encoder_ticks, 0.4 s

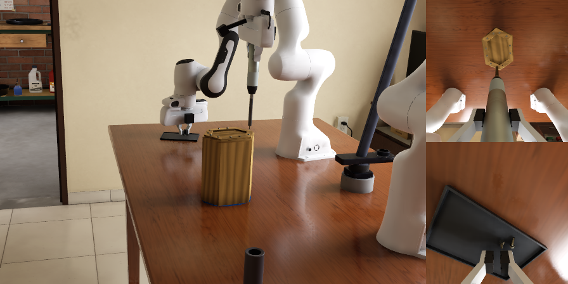R joints -81 31 36 140 -53 23 -104, 425 -629 26, 0 0 -100, -96 -27 0, 9. L joints -13 -31 51 124 23 77 29, 368 10 419, 2 0 -100, 0 -100 0, 31. Camera 860 1435 626, -25 -92 -29, -97 25 3
1131,2405,2457,3638,1450,2305,861,9,1902,1700,2632,3454,2314,2922,2379,31

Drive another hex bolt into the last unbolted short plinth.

1141,2416,2451,3630,1437,2305,854,9,1902,1700,2631,3452,2313,2924,2379,22
